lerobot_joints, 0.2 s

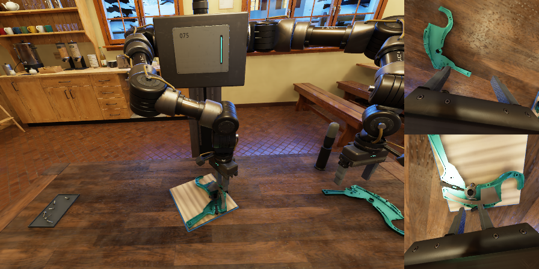R joints 72 -13 -108 78 -73 -16 58, 406 66 66, 2 -2 -100, -83 -55 -1, 29. L joints 89 62 -116 96 -64 -3 -45, 456 484 138, 0 0 -100, 20 -98 0, 93. Torso joints 823. Base. Camera 913 33 572, -87 -5 -49, -3 100 -5
{"right_j1.pos": 71.7, "right_j2.pos": -12.7, "right_j3.pos": -108.3, "right_j4.pos": 77.6, "right_j5.pos": -73.3, "right_j6.pos": -15.7, "right_j7.pos": 57.6, "right_grip.pos": 26, "left_j1.pos": 88.7, "left_j2.pos": 62.0, "left_j3.pos": -115.9, "left_j4.pos": 96.1, "left_j5.pos": -63.6, "left_j6.pos": -3.4, "left_j7.pos": -44.9, "left_grip.pos": 85, "t1.pos": 823.3, "forward.pos": 0.0, "left.pos": 0.0, "turn_left.pos": 0.0}

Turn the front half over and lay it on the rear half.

{"right_j1.pos": 71.7, "right_j2.pos": -12.6, "right_j3.pos": -108.3, "right_j4.pos": 77.6, "right_j5.pos": -73.3, "right_j6.pos": -15.7, "right_j7.pos": 57.6, "right_grip.pos": 26, "left_j1.pos": 88.5, "left_j2.pos": 61.8, "left_j3.pos": -116.3, "left_j4.pos": 85.7, "left_j5.pos": -62.8, "left_j6.pos": 1.2, "left_j7.pos": -55.5, "left_grip.pos": 87, "t1.pos": 823.3, "forward.pos": 0.0, "left.pos": 0.0, "turn_left.pos": 0.0}
